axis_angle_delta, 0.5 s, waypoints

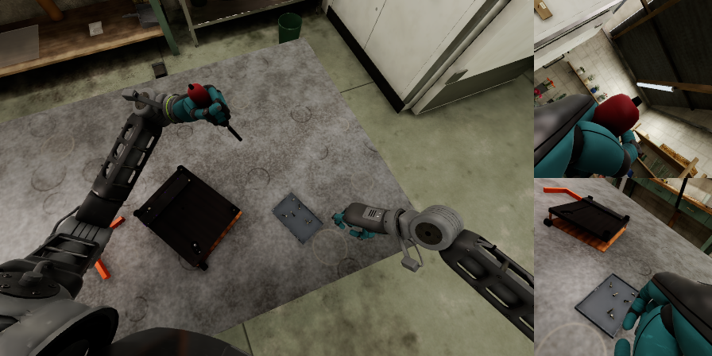R 381 -145 103, -17 1 -99, 22 98 -2, 5, tips 17 33 106, 18 62 108, 7 43 74, -10 40 66. L 412 206 370, -52 -84 17, -83 46 -31, 0, tips 35 -62 103, 20 -36 70, 5 -35 69, -9 -31 64. Base. Camera 211 22 735, 33 14 -93, 40 -92 0

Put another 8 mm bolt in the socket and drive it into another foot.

right position: 2.3 5.0 -3.2; rotation: 0.05 0.16 -0.99 19.4; gripper: 0.5; index: 0.0 0.0 0.0; middle: 0.0 0.0 -0.1; ring: 0.0 0.0 0.0
left position: 0.0 0.0 0.0; rotation: 0.75 -0.65 0.10 0.4; thumb: -0.1 -0.2 -0.1; index: 0.1 -1.0 -1.5; middle: 0.1 -0.9 -1.1; ring: -0.1 -1.0 -0.9
base: 0.0 0.0 0.0
